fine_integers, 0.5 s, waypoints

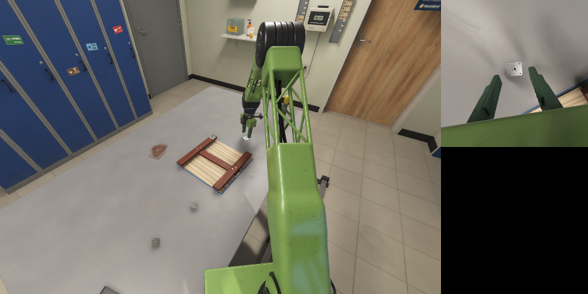R 921 -63 33, -1 0 -100, -94 -34 0, 54. Base. Head -5 42. Camera 23 187 748, 74 -7 -67, -9 -100 0
92142,-6264,3298,25715,-18042,-115,5423,0,0,0,-886,7332

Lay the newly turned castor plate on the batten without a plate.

92142,-6324,3297,24420,-19758,-115,5422,-22,-5,-7,-862,7344
